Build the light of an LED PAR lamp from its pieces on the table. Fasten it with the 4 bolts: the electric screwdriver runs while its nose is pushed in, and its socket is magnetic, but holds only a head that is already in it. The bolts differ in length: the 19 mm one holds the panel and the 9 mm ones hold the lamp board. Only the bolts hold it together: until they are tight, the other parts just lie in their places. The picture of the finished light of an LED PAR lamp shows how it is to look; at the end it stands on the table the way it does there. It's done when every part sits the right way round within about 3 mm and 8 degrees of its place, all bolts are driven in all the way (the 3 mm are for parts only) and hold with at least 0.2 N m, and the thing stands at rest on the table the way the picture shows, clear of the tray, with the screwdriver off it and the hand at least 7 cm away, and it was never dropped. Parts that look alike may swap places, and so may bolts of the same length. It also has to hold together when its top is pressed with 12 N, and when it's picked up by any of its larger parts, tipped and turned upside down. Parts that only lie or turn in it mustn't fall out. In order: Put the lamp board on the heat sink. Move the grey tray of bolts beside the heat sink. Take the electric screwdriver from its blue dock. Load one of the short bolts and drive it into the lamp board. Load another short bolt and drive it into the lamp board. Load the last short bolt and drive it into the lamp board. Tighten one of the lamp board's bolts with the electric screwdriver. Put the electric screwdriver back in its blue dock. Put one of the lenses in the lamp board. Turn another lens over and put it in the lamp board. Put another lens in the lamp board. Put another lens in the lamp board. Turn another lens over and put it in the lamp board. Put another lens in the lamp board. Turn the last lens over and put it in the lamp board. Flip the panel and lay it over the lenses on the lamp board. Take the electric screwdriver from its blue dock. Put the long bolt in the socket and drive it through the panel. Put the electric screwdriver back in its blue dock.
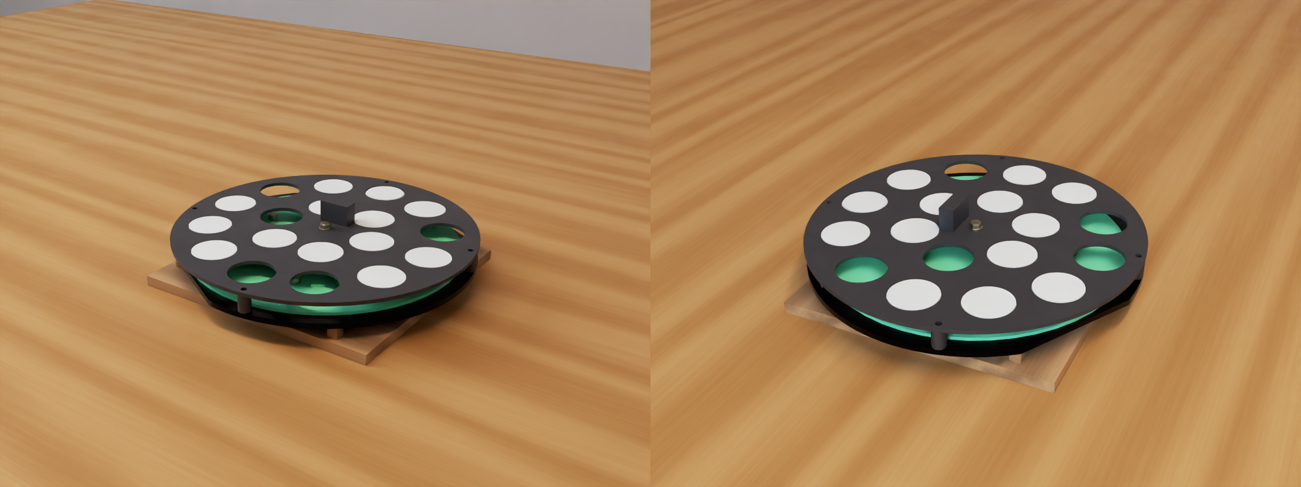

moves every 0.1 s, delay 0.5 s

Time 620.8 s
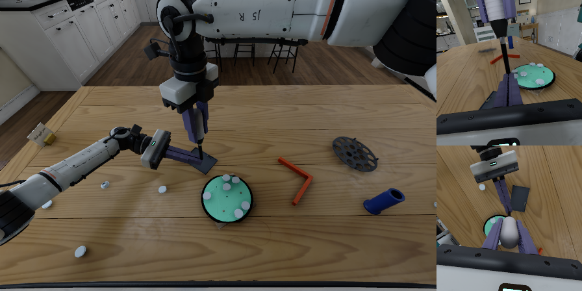C550 R485589329500600504556497583033e555513296 L486614330597520485484504401001e397582270 E500550

hold
hold
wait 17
R499499500500496500500
R499499500500485500500
R500499500500475501500
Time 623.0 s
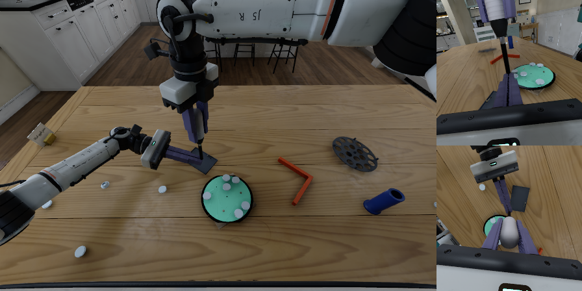C550 R485589329500600504556497583033e555513296 L486614330597520485484504401001e397582270 E500550

R500499500500472501500
R500499500500471501500
R499499500500471500500
R500499500500471500500
R500499499500471501500
R500499500500471501500
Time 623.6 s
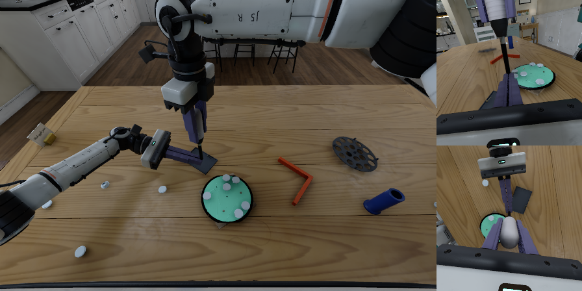C550 R485589329499600504533497595033e555515297 L486614330597520485484504401002e397582270 E500550

R500499500500471500500
R499499500500471500500
R500499500500470500500e500500500
R500499500500470500500
R500499499500471500500
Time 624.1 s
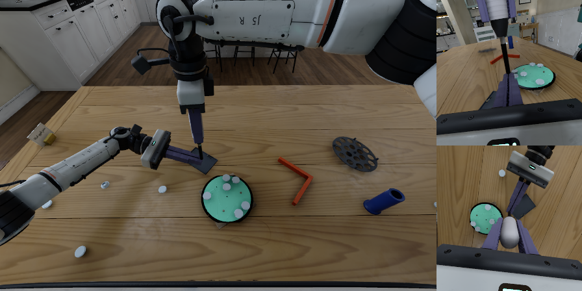C550 R484589327497600503478497597033e556517298 L486614330597520485484504401001e397582270 E500550

R500499499500475500500
R500499500500486500500
R500499500
hold
R500499500500500500500
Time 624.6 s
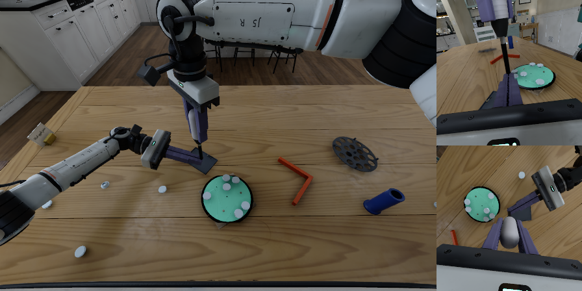C550 R484589326496600501429497570033e556518298 L486614330597520485484504401002e397582270 E500550

hold
hold
hold
hold
hold
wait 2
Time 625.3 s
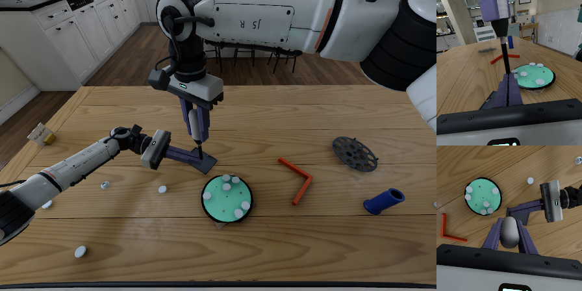C550 R484589325496600500418497557033e556519298 L486614330597520485484504401001e397582270 E500550

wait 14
R501496501
R502491504
R503490505
R502494503
hold
hold
hold
hold
hold
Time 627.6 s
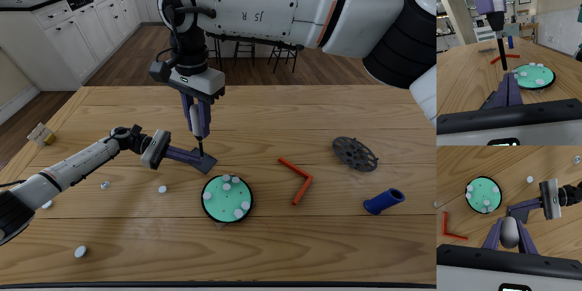C550 R485587327496600500418497557033e556518298 L486614330597520485484504401002e397582270 E500550

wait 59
R499500498
R498501497
R498503496
R499504497
R499502498
hold
R500501500
R500502500
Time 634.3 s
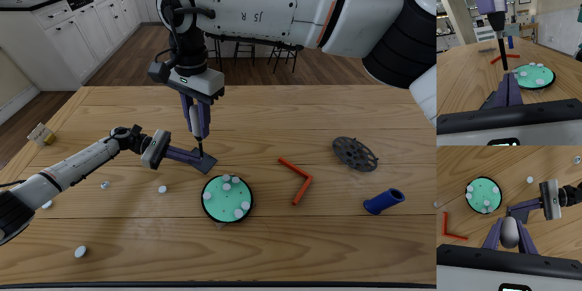C550 R484587326496600500418497557033e556518298 L486614330597520485484504401002e397582270 E500550

R501502500
R500501500500502500500
R500501500500514500500
R500501500500527500500
R500500500500533500500 L499499500
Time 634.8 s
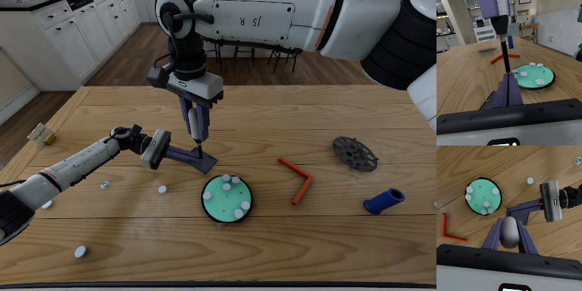C550 R484589325496600500418497557033e556519298 L486614330597520485484504401002e397582270 E500550

R500500500500535500500
R500500500500535500500 L500499499
R500500500500534500500
R500499500500534500500 L500498500
R500499500500534500500e498492498
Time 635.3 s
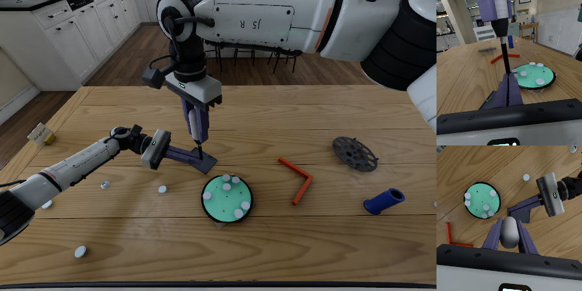C550 R484589326496600501436497577033e556518298 L486614330597520485484504401002e397582270 E500550

R500500500501534500500
R500500500501534499500
R500500500500534499500
R500500500500532500500
R500500500500520500500
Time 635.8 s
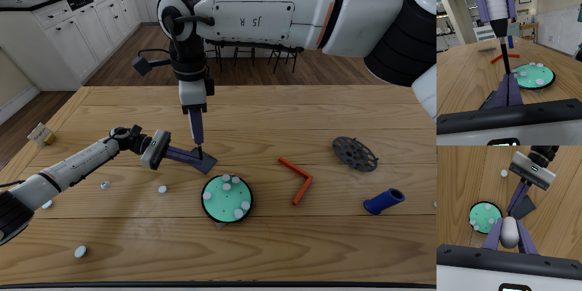C550 R484589328498600503497497600033e555516297 L486614330597520485484504401002e397582270 E500550

hold
hold
hold
hold
hold
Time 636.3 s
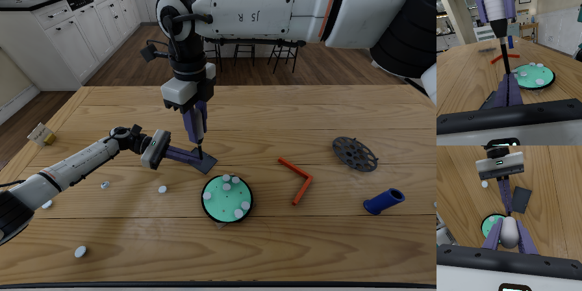C550 R485589329500600503554497584033e555513297 L486614330597520485484504401001e397582270 E500550

hold
hold
hold
hold
hold
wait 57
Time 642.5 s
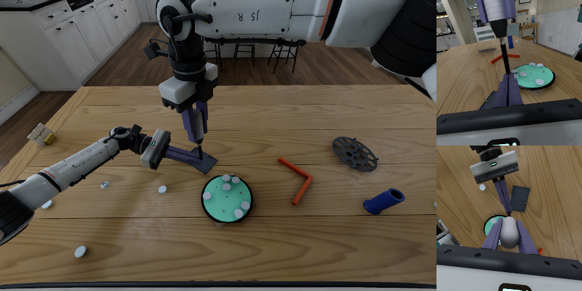C550 R485589329500600503556497583033e555513297 L486614330597520485484504401001e397582270 E500550

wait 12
L500500500500500500514
L500500500500500500513
hold
hold
hold
hold
hold
hold
L500500500
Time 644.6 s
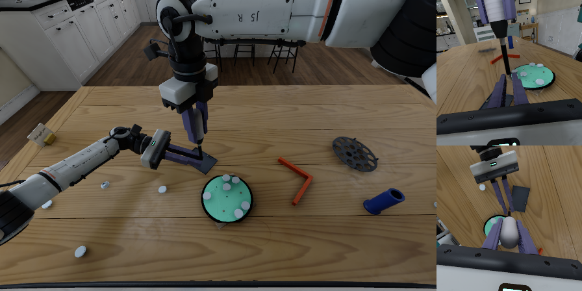C550 R485590329500600503556497583033e554514297 L486614330597520485484504401014e397582270 E500550

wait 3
R500497500
R500492500
R500489499 L503501496500500502497
R500489499 L508503488501500505507
R500492500 L513505479502500508505
L518507470502500512506e482489491
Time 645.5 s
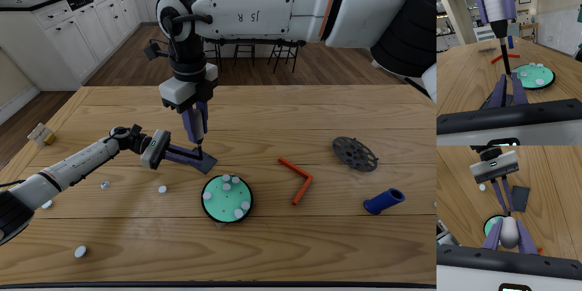C550 R485589329500600503556497583033e555513297 L486614330597520485484504401014e397582270 E500550

R503502496500499500500 L521508464502500514505
R509509489501495500500 L522508462503500515500
R516516480500490500500 L520509465503500514500
R522522472499486500500 L516509473502501512500
R523526470499486500500 L511511482501501508500
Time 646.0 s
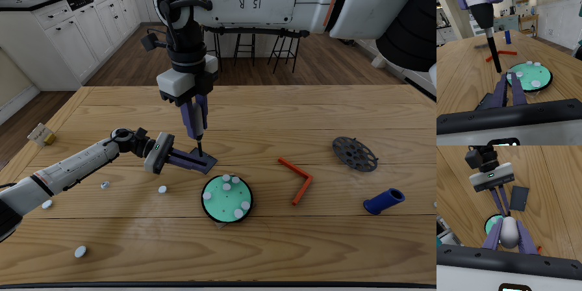C550 R485585329500600503556497583033e555512296 L493616321594532486484504401011e392580267 E500550

R519525474500488500500 L506514490500500504500
R512522482500492500500 L502512495500500501497
R505519492499496500500 L501506498
R501515498
hold
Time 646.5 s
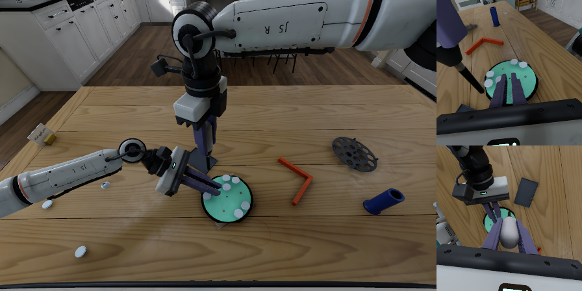C550 R493595318499600504540497592033e567514297 L503621305583554488482505402007e388574267 E500550

L499500500
R500498500
hold
hold
hold
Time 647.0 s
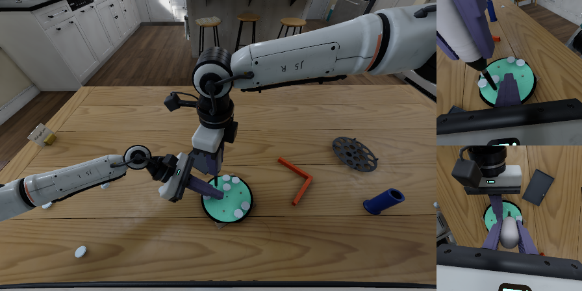C550 R496605313499600503532497595033e570518297 L504624303583554488482505402000e388575267 E500550

hold
hold
hold
hold
hold
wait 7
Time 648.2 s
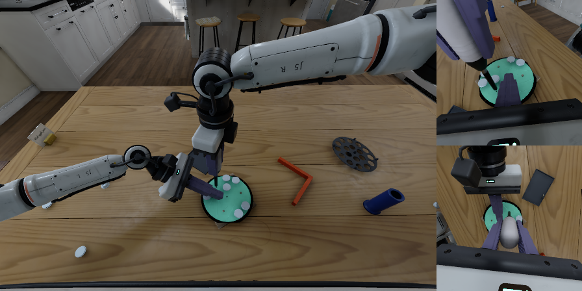C550 R496605313499600503532497595033e570517297 L504624304583554488482505402000e388575267 E500550

hold
hold
hold
hold
hold
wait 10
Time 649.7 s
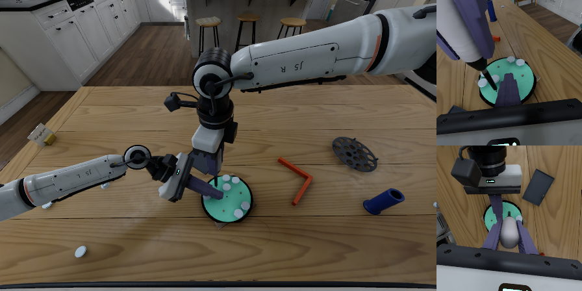C550 R496605313499600503532497595033e570517297 L504624304583554488482505402000e388575267 E500550

hold
hold
hold
hold
hold
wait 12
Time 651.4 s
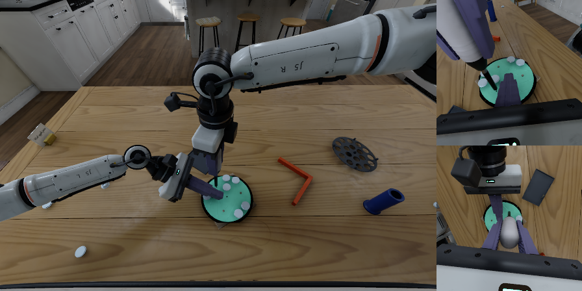C550 R496605313499600503532497595033e570517297 L504624304583554488482505402000e388575267 E500550

hold
hold
hold
hold
hold
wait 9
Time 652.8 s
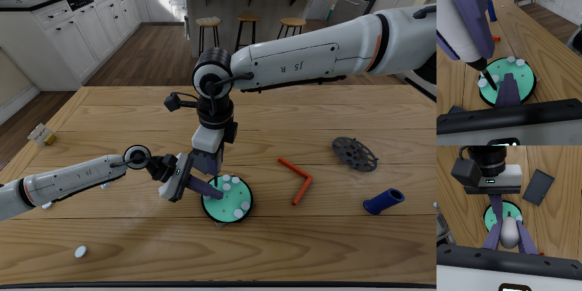C550 R496605313499600503532497595033e570517297 L504624304583554488482505402000e388575267 E500550

hold
hold
hold
hold
hold
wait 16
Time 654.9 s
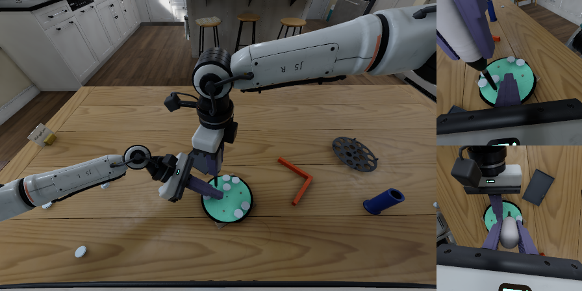C550 R496605313499600503532497595033e570517297 L504624304583554488482505402000e388575267 E500550

hold
hold
hold
hold
hold
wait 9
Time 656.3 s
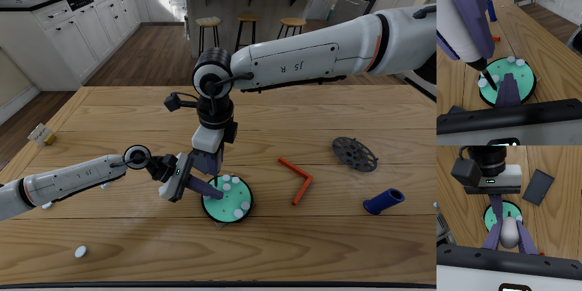C550 R496605313499600503532497595033e570517297 L504624304583554488482505402000e388575267 E500550

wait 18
R500500500
hold
R501501501
R500502501
R500502501
R500502500
R500502500
R500502500
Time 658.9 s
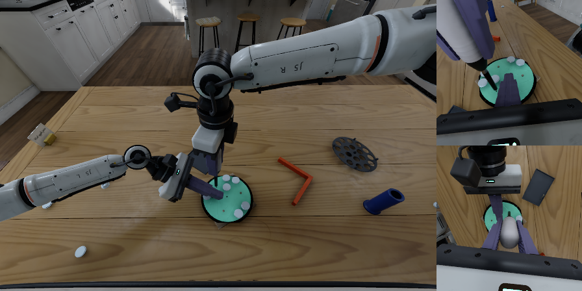C550 R496605313499600503532497595033e570518297 L504624304583554488482505402000e388575267 E500550

R500501500
R500501500
R500502500
R500504500
R500499500
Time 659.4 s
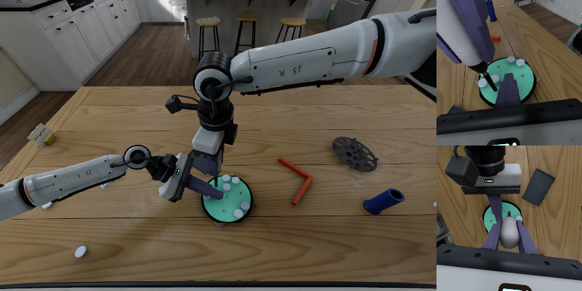C550 R496607313499600503532497595033e570519298 L504624304583554488482505402000e388575267 E500550

hold
hold
hold
hold
hold
hold
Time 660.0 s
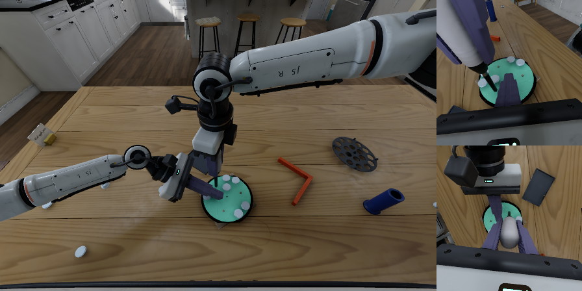C550 R496607313499600503532497595033e570519298 L504625304583554488482505402000e388575267 E500550

hold
R501500500
R501501501
R500501500
R499501499
hold
R501499499
R502499500
R502499502
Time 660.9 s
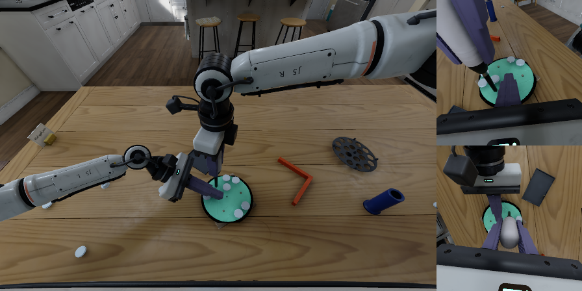C550 R497607314499600503532497595033e570519298 L504624304583554488482505402000e388575267 E500550

R500499502
R499499501
R499499499
hold
hold
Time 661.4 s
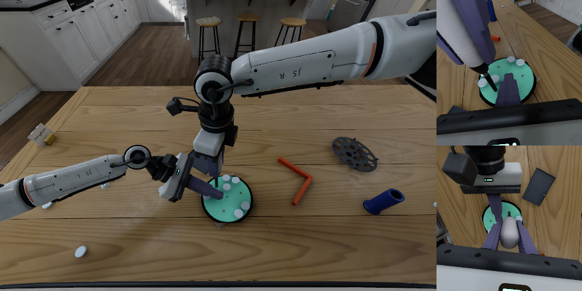C550 R497607313499600504532497595033e571519298 L504624304583554488482505402000e388575267 E500550

hold
hold
hold
hold
hold
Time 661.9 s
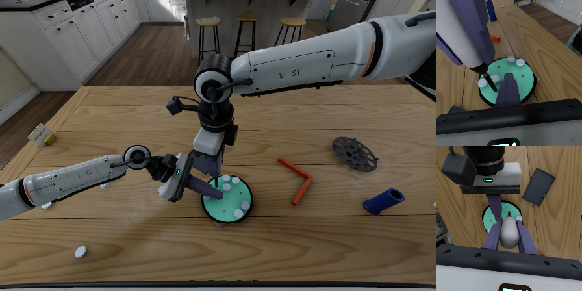C550 R497607313499600503532497595033e570519298 L504624304583554488482505402000e388575267 E500550

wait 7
R500501500
R500502500
R499502500
R499502500
R500502500
R500499500500500500500
hold
hold
hold
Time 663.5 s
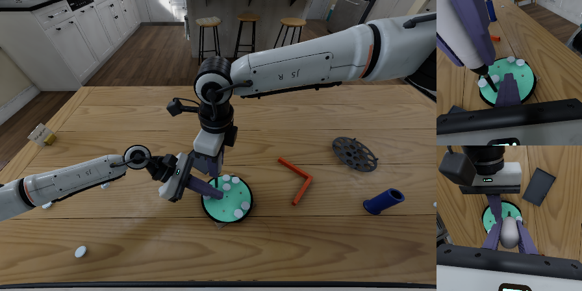C550 R497608313499600503532497595033e570520298 L504624304583554488482505402000e388575267 E500550

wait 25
R500500500
hold
R499500500
R499501499
R500500498
R501500498
R502500500
R502500502
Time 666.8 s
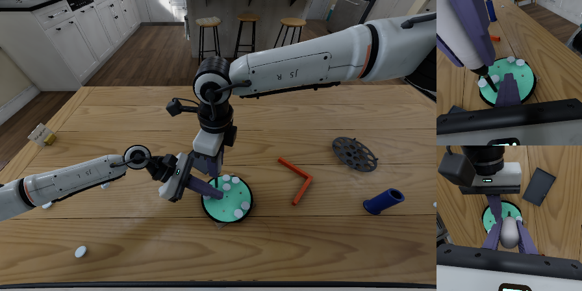C550 R496608313500600503532497595033e570520298 L504624304583554488482505402000e388575267 E500550

R500500502
R499500501
R499500499
R500500498501500500500
hold
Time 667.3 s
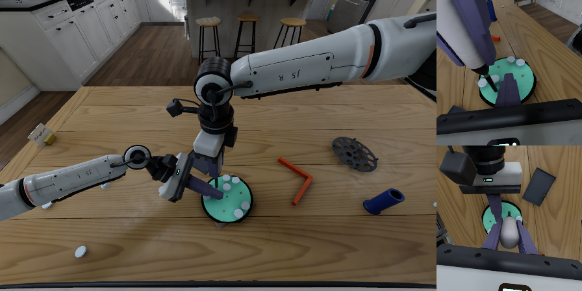C550 R497608313499600503532497595033e571520298 L504624304583554488482505402000e388575267 E500550

R501500500
hold
R500501501
hold
hold
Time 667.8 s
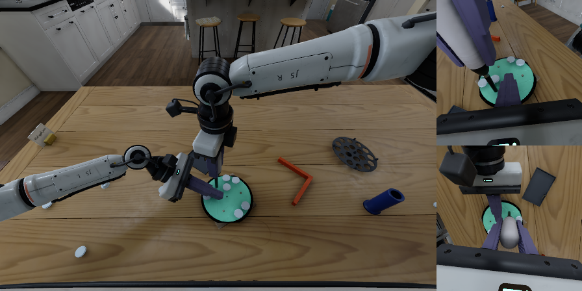C550 R497608313499600504532496595033e570519298 L504624304583554488482505402000e388575267 E500550

hold
hold
hold
hold
hold
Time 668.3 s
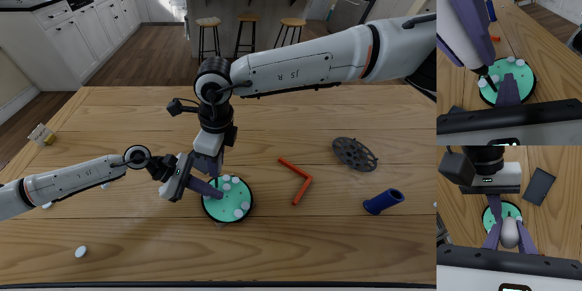C550 R497608313499600503532497595033e570520298 L504624304583554488482505402000e388575267 E500550

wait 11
L500501500
R500502500 L501503501
L501504501
R501503500 L501505500
R501503500 L500505500
R500504500 L500505500
L499504500
L499504500
R500503500 L499503500
L499505500
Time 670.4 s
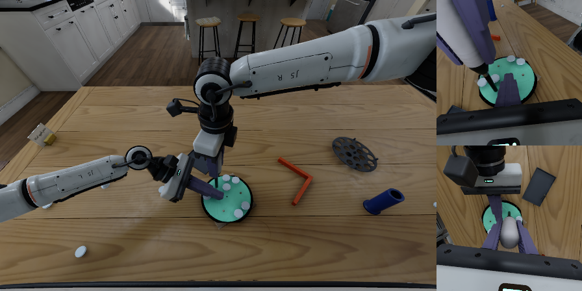C550 R497608313499600504532497595033e570520298 L504626304583554488482505402000e389577267 E500550

R500504500
hold
hold
R500504500
hold
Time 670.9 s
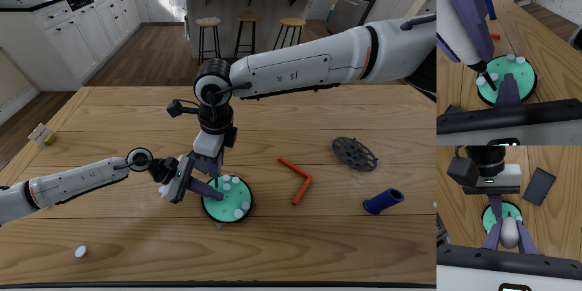C550 R497609314499600504532497595033e570520298 L504627304583554488482505402000e389577267 E500550

R500504501
hold
hold
R500504500
hold
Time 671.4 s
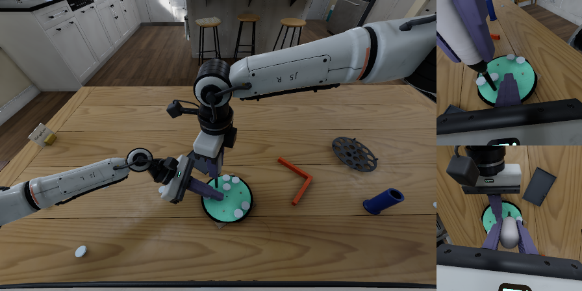C550 R497609314499600504532497595033e570520298 L504627304584554488482505402000e389577267 E500550

hold
R500504501
R500505501
hold
hold
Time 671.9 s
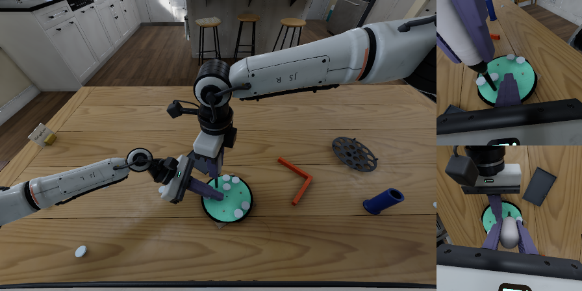C550 R497609314499600504532497595033e570520298 L504627304584553488482505402000e389577267 E500550

hold
R500505501
hold
hold
hold
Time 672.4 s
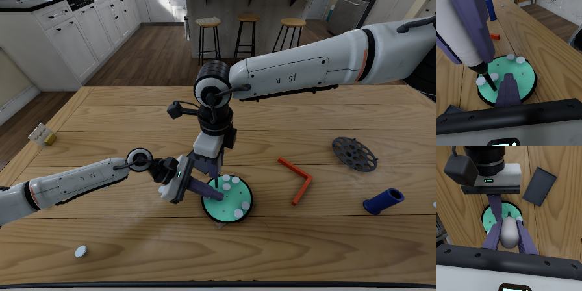C550 R497610314499600503532497595033e570521299 L504627304584554488482505402000e389577267 E500550

hold
hold
hold
hold
hold
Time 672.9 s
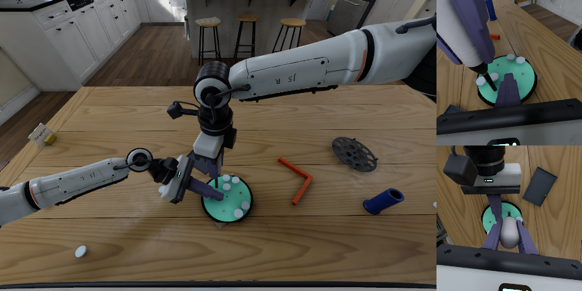C550 R497610314500600503532497595033e570521299 L504627304584554488482505402000e389577267 E500550

hold
hold
hold
hold
hold
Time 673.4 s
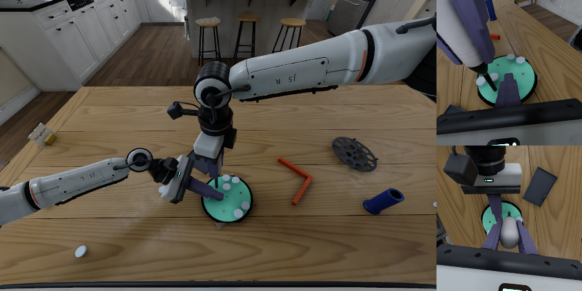C550 R497610314499600503531497595033e570521299 L504627304584554488482505402000e389577267 E500550

hold
hold
hold
hold
hold
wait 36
